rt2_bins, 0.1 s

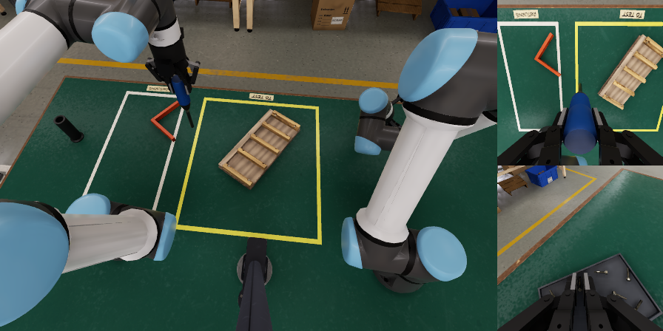R 588 -451 29, 39 -54 -75, -81 -59 0, 8. L 409 248 310, 1 0 -100, 0 -100 0, 35. Camera -96 7 845, 47 5 -88, 11 -99 0

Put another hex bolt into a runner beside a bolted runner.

0 128 128 128 128 128 128 246 128 128 128 128 128 128 196
